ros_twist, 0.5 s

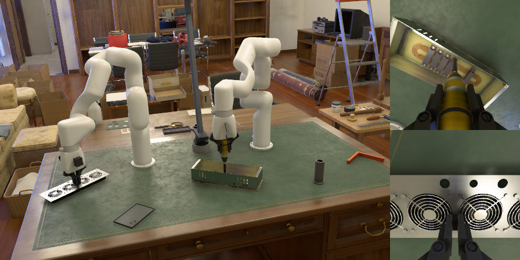R 231 -651 52, 0 0 -100, -58 81 0, 7. L 401 9 183, 1 0 -100, -6 -100 0, 32. Camera 1867 -446 856, -91 20 -36, 24 97 -5

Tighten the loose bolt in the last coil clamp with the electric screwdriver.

right_twist: {linear: {x: 0.000, y: 0.000, z: 0.000}, angular: {x: 0.00, y: 0.00, z: 0.00}}
right_gripper: {position: 0.000}
left_twist: {linear: {x: -0.024, y: 0.018, z: 0.024}, angular: {x: 0.00, y: 0.00, z: 0.00}}
left_gripper: {position: 0.000}
